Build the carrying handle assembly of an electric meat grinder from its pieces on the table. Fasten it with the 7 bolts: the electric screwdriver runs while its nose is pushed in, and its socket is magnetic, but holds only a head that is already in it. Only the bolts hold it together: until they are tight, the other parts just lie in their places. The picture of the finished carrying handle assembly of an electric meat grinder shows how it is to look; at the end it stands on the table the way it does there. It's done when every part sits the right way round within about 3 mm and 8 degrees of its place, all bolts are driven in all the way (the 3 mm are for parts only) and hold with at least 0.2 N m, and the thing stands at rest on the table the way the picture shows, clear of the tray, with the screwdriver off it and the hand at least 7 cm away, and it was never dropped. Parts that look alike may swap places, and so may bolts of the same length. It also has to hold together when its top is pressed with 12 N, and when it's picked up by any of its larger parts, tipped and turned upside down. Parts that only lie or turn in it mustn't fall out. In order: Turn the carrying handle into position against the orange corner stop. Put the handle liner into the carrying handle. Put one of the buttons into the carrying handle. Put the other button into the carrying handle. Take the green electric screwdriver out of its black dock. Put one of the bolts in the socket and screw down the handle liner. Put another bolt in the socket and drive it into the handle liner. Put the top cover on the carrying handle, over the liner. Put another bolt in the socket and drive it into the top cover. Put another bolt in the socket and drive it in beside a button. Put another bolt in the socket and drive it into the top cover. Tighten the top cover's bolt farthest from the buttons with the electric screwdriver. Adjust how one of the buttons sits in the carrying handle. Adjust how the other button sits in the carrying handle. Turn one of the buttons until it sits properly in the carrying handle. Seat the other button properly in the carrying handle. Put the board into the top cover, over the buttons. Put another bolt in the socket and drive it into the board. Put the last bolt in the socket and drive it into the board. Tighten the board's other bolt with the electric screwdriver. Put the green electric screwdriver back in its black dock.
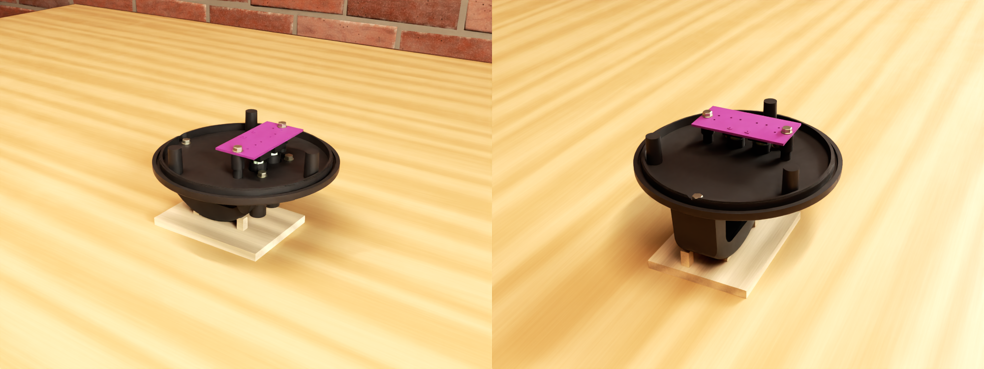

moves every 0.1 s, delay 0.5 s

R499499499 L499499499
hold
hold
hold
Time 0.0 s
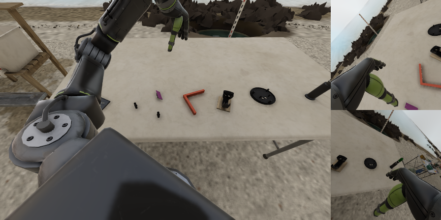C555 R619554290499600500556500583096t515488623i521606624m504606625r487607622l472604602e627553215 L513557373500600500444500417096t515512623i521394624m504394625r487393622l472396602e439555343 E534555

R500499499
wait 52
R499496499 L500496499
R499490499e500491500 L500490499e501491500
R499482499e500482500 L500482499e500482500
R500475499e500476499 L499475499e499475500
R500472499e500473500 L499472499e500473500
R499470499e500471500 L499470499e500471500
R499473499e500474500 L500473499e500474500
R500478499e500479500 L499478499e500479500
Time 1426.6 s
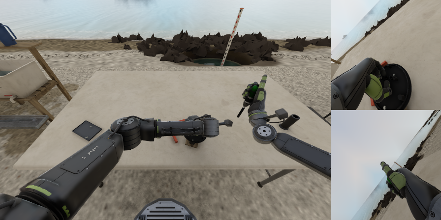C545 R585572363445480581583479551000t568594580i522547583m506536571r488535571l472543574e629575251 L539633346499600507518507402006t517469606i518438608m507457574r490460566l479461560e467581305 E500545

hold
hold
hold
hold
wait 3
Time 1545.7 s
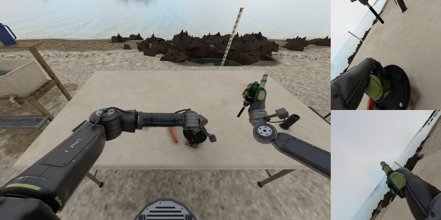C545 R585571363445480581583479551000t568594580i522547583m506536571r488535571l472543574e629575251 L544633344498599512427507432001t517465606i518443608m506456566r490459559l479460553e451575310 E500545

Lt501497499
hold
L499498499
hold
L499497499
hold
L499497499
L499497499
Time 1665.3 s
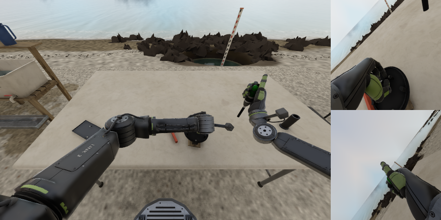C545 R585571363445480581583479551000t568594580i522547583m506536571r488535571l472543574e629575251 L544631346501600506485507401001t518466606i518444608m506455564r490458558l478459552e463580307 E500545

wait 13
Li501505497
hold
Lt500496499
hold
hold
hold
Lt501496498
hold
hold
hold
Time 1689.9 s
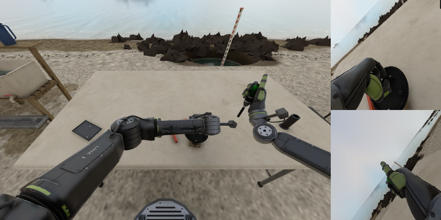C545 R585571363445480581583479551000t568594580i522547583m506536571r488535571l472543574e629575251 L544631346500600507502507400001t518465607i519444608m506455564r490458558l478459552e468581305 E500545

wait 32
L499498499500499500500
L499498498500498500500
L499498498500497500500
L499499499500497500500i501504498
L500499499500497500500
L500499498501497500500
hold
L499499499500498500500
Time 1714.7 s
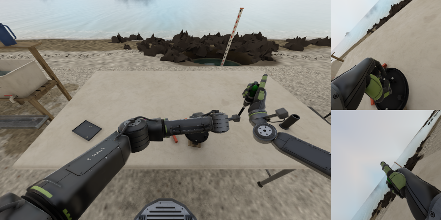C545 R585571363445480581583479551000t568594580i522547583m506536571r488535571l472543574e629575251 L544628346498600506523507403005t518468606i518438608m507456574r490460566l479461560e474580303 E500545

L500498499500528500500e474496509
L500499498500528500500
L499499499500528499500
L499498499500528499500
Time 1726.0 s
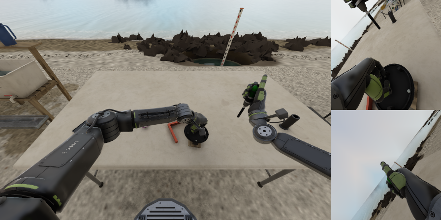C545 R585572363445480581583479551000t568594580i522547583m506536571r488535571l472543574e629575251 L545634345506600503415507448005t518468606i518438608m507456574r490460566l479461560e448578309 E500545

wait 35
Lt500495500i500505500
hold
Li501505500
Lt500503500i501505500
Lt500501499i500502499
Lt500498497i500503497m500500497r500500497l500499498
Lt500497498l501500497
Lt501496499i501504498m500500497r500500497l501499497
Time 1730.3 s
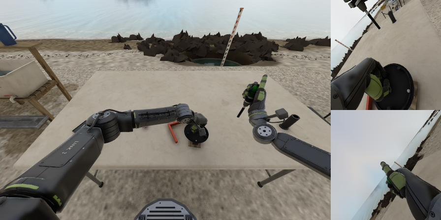C545 R585572363445480581583478551000t568594580i522547583m506536571r488535571l472543574e629575251 L545634345506600503415507448000t517464607i518442608m507456574r490460566l479461560e448578309 E500545

Lm500500497r500500497l501499498
Lm500500497r500500497l500500498
Lt500497499m500500497r500500497l500500498
Lm500500497r500500497l500500498
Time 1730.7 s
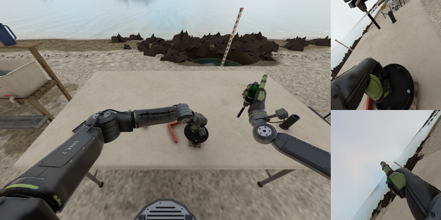C545 R585572363445480581583479551000t568594580i522547583m506536571r488535571l472543574e629575251 L545634345506600503415507448001t517465606i519443608m507456572r490460564l479461558e448578309 E500545

Lm500500497r500499498l500499498
Lr500499498l500499498
Lm500499498
Lr500499499
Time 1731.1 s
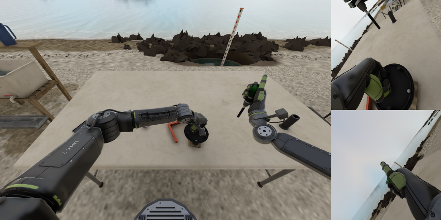C545 R585572363445480581583479551000t568594580i522547583m506536571r488535571l472543574e629575251 L545634345506600503415507448000t518465606i519444608m507456568r490460560l479460555e448578309 E500545

hold
L499498499
hold
L499497499
L498496499
hold
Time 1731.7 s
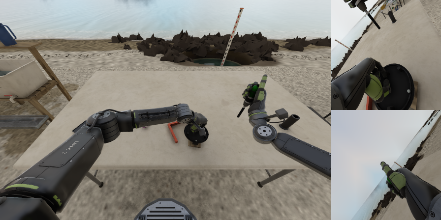C545 R585572363445480581583479551000t568594580i522547583m506536571r488535571l472543574e629575251 L545634345506600503415507448001t518465606i519444608m507455564r490458557l478459552e448578309 E500545

L499497499
L500496498
hold
L499496499
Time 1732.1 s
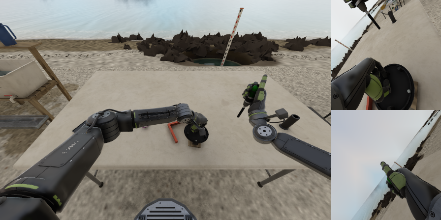C545 R585572363445480581583479551000t568594580i522547583m506536571r488535571l472543574e629575251 L545633345506600503415507448001t517465606i519444608m507455564r490458557l478459552e448578310 E500545

L499497499
hold
hold
hold
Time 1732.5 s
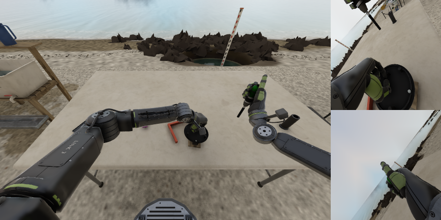C545 R585572363445480581583479551000t568594580i522547583m506536571r488535571l472543574e629575251 L545632345506600503415507448001t517465606i519444608m507455564r490458557l478459552e448578310 E500545

L499498499
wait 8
Lt501496498
hold
hold
hold
hold
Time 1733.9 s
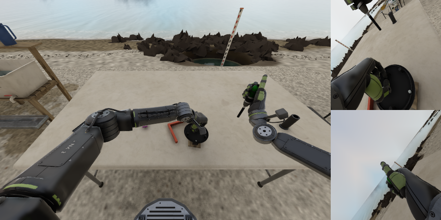C545 R585572363445480581583479551000t568594580i522547583m506536571r488535571l472543574e629575251 L545632345506600503415507448001t517465606i519444608m507455564r490458557l478459552e448577310 E500545

hold
hold
hold
hold
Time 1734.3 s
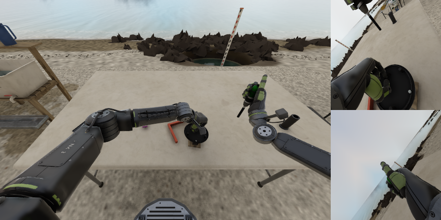C545 R585572363445480581583479551000t568594580i522547583m506536571r488535571l472543574e629575251 L545632345506600503415507448001t518465606i519444608m507455564r490458557l478459552e448577310 E500545

hold
hold
Li500503499
hold
hold
Li501504498
Lt500495498
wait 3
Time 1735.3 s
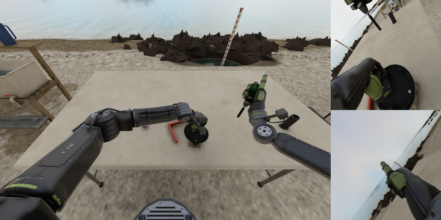C545 R585572363445480581583479551000t568594580i522547583m506536571r488535571l472543574e629575251 L545632345506600503415507448001t518465606i518444608m507455564r490458557l478459552e448577310 E500545

hold
hold
hold
hold
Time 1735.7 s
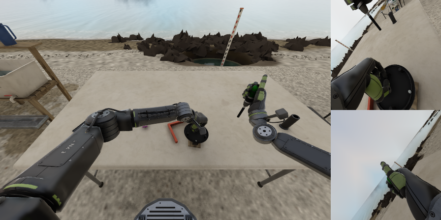C545 R585572363445480581583479551000t568594580i522547583m506536571r488535571l472543574e629575251 L545632345506600503415507448001t517465606i519444609m507455564r490458557l478459552e448577310 E500545

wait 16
L498499498
hold
L498499498
hold
hold
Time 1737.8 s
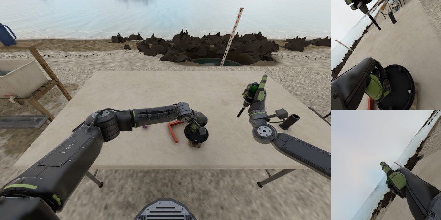C545 R585572363445480581583479551000t568594580i522547583m506536571r488535571l472543574e629575251 L545632345506600503415507448001t517465606i519444609m507455564r490458557l478459552e448577310 E500545

hold
hold
hold
hold
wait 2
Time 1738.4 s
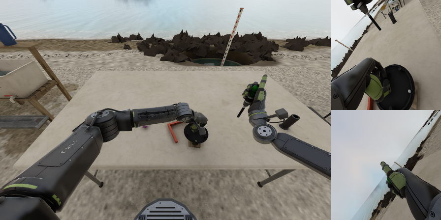C545 R585572363445480581583479551000t568594580i522547583m506536571r488535571l472543574e629575251 L544632345506600503415507448001t517465606i519443609m507455564r490458557l478459552e447577310 E500545

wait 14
Lt501495497
hold
hold
hold
hold
hold
hold
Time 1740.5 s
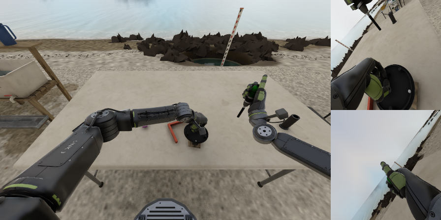C545 R585572363445480581583479551000t568594580i522547583m506536571r488535571l472543574e629575251 L544632345506600503415507448001t517465606i519443609m507455564r490458557l478459552e447577310 E500545

hold
hold
hold
hold
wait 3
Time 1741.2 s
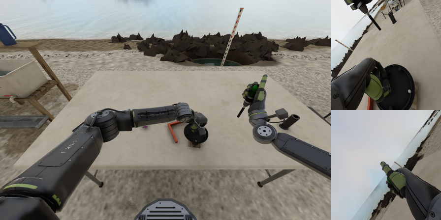C545 R585572363445480581583479551000t568594580i522547583m506536571r488535571l472543574e629575251 L544632345506600503415507448001t518465606i519443609m507455564r490458557l478459552e447577310 E500545

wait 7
L499498499
hold
hold
L500498500
hold
L500498500
Lt501496498
hold
hold
hold
hold
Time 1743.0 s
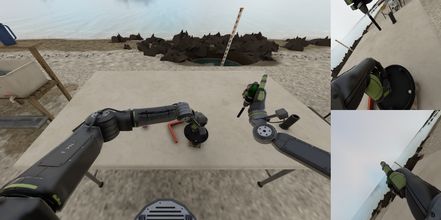C545 R585572363445480581583479551000t568594580i522547583m506536571r488535571l472543574e629575251 L545632345506600503415507448001t518465606i519443609m507455564r490458557l478459552e448577310 E500545

hold
hold
hold
hold
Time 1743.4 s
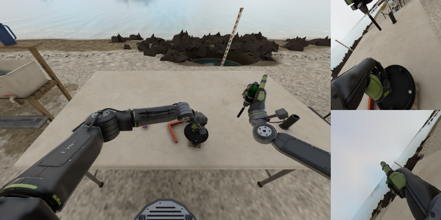C545 R585572363445480581583479551000t568594580i522547583m506536571r488535571l472543574e629575251 L545632345506600503415507448001t518465606i519443609m507455564r490458557l478459552e448577310 E500545

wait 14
Lt500496498
hold
hold
Li501505498
hold
hold
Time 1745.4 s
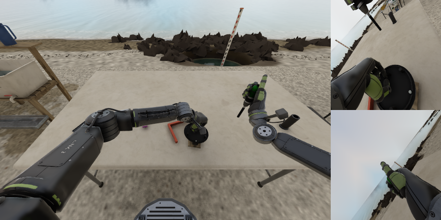C545 R585572363445480581583479551000t568594580i522547583m506536571r488535571l472543574e629575251 L545632345506600503415507448001t518465606i519443609m507455564r490458557l478459552e448577310 E500545

hold
hold
hold
hold
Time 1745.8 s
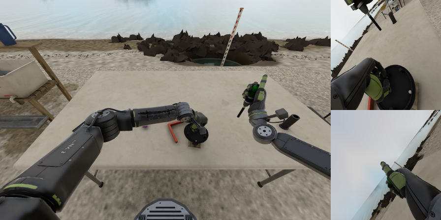C545 R585572363445480581583479551000t568594580i522547583m506536571r488535571l472543574e629575251 L545632345506600503415507448001t518465606i519444609m507455564r490458557l478459552e448577310 E500545

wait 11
Lt501496498
hold
L500499499500498500500i500505497
L500499499500497500500
L500499499500497500500
L499498499500497500500
L499498499
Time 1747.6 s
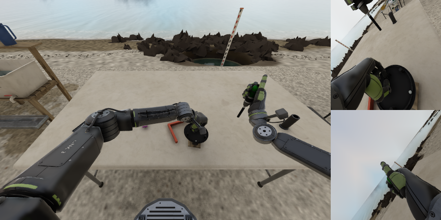C545 R585572363445480581583479551000t568594580i522547583m506536571r488535571l472543574e629575251 L545632345506600503415507448001t518465606i519444609m507455564r490458557l478459552e448577310 E500545

L499499499500498500500
L500499499500497500500
L500499499501497500500
L499498499501497500500
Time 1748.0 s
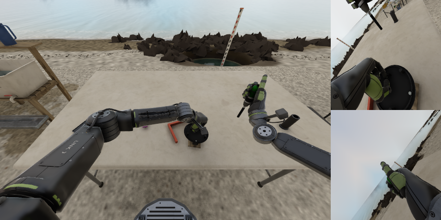C545 R585572363445480581583479551000t568594580i522547583m506536571r488535571l472543574e629575251 L545632345506600503417507445001t518466606i518444609m507455564r490458557l478459552e448578310 E500545

hold
L499499499500499500500
hold
hold
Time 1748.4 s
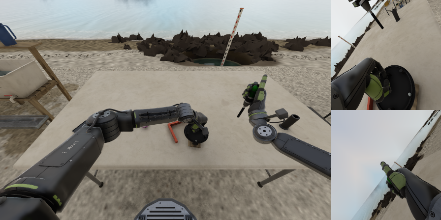C545 R585572363445480581583479551000t568594580i522547583m506536571r488535571l472543574e629575251 L545632345506600503419506442001t518466606i518444609m507455564r490458557l478459552e449578310 E500545

hold
hold
hold
hold
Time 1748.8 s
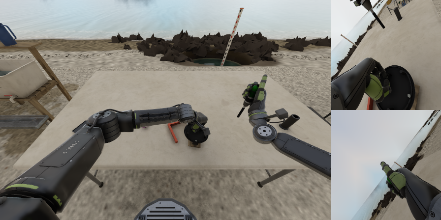C545 R585572363445480581583479551000t568594580i522547583m506536571r488535571l472543574e629575251 L545632345505600504420507440001t518466606i518444609m507455564r490458557l478459552e449578309 E500545

Lt500495498
hold
hold
hold
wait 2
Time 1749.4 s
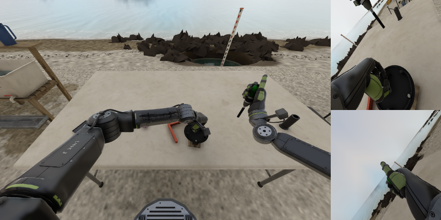C545 R585572363445480581583479551000t568594580i522547583m506536571r488535571l472543574e629575251 L545632345505600504420507440001t518466606i518444609m507455564r490458557l478459552e449578309 E500545

hold
hold
hold
hold
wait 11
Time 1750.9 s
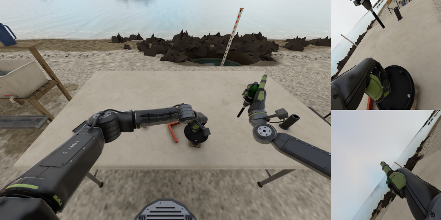C545 R585572363445480581583479551000t568594580i522547583m506536571r488535571l472543574e629575251 L545632345505600504420507440001t517466606i518444609m507455564r490458557l478459552e449578309 E500545

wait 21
L499499499500499500500
L500499499500497500500
L500499499500497499500
L499498499500497499500e502498501
L499499499500497500500
hold
L499499499500498500500
L499498500500497500500
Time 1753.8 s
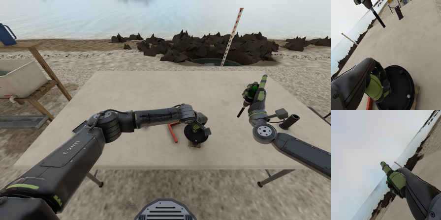C545 R585572363445480581583479551000t568594580i522547583m506536571r488535571l472543574e629575251 L545632345505600504422507437001t517466606i518444609m507455564r490458557l478459552e449579309 E500545

L500498500500497500500
L500499499500497500500
L499499499
hold
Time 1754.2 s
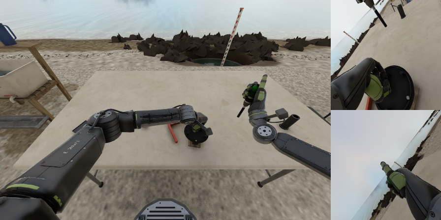C545 R585572363445480581583479551000t568594580i522547583m506536571r488535571l472543574e629575251 L545632345505600504425507435001t517466606i518444609m507455564r490458557l478459552e449578310 E500545

hold
hold
hold
hold
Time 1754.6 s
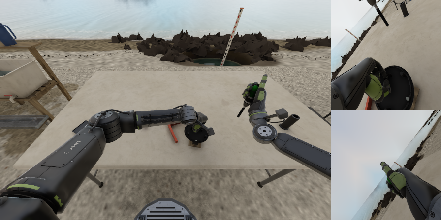C545 R585572363445480581583479551000t568594580i522547583m506536571r488535571l472543574e629575251 L545632346505600504427506432001t517466606i518444609m507455564r490458557l478459552e450578309 E500545

hold
hold
hold
hold
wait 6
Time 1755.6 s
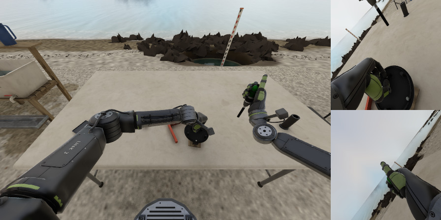C545 R585572363445480581583479551000t568594580i522547583m506536571r488535571l472543574e629575251 L545632346505600504427506432001t517466606i518444609m507455564r490458557l478459552e450578309 E500545

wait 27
L499499499501498500500
L499499499501497500500
L499499499500497500500
hold
L499498499500497500500
L499498499500497500500
L500499499500497500500
L500499500500497499500
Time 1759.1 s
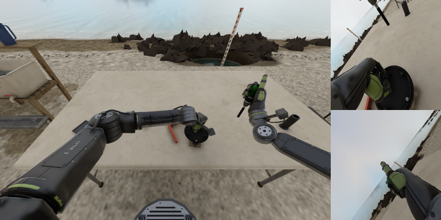C545 R585572363445480581583479551000t568594580i522547583m506536571r488535571l472543574e629575251 L545632346505600505429507430001t517466606i518444609m507455564r490458557l478459552e450579309 E500545

L500499500500497499500
L500499500500498500500
hold
hold
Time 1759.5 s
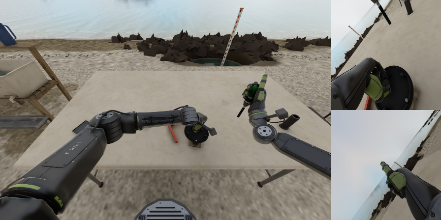C545 R585572363445480581583479551000t568594580i522547583m506536571r488535571l472543574e629575251 L545632346504600505432506427001t517466606i518444609m507455564r490458557l478459552e451579309 E500545

hold
hold
L499499499
hold
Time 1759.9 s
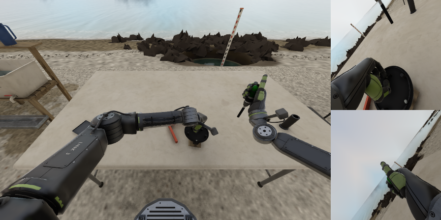C545 R585572363445480581583478551000t568594580i522547583m506536571r488535571l472543574e629575251 L545632346505600504435506425001t517466606i518444609m507455564r490458557l478459552e452579309 E500545

hold
hold
hold
hold
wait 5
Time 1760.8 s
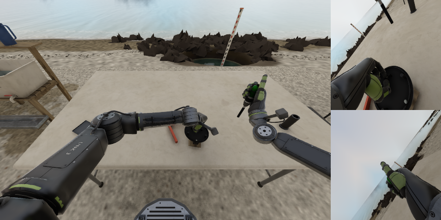C545 R585572363445480581583479551000t568594580i522547583m506536571r488535571l472543574e629575251 L545632346505600504434506425001t517466606i518444609m507455564r490458557l478459552e452579309 E500545

hold
hold
Lt502495498
hold
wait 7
